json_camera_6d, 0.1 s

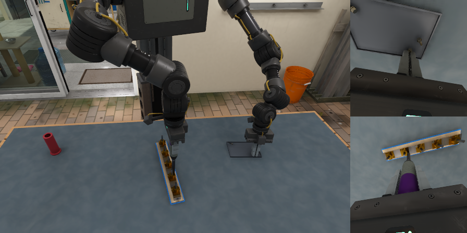R -5 112 782, -1 77 64, -25 -62 74, 31. L 370 170 992, -2 89 45, 100 4 -3, 3. Camera 777, 1 -77 -64
{"right": {"position": [-0.005, 0.112, 0.782], "rotation": [-0.969, 0.146, -0.198, -0.246, -0.622, 0.743], "gripper": 0.031}, "left": {"position": [0.370, 0.170, 0.992], "rotation": [0.047, -0.447, 0.893, 0.999, 0.038, -0.033], "gripper": 0.003}}

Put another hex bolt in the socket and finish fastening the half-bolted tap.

{"right": {"position": [-0.005, 0.115, 0.784], "rotation": [-0.969, 0.148, -0.199, -0.247, -0.621, 0.744], "gripper": 0.000}, "left": {"position": [0.369, 0.171, 0.993], "rotation": [0.047, -0.448, 0.893, 0.999, 0.041, -0.032], "gripper": 0.000}}
